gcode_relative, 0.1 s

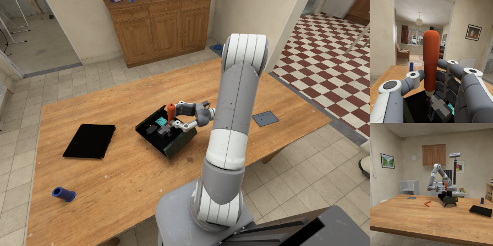R 444 -21 231, 24 97 8, 97 -25 7, 23, tips 0 -26 175, 30 20 177, 0 20 178, -30 20 178. Base. Camera 9 124 775, 56 -26 -79, -42 -91 0

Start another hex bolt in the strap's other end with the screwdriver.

G91 G1 X0.2 Y-0.1 Z-0.9 A0.0 B0.0 C0.0 S8.4
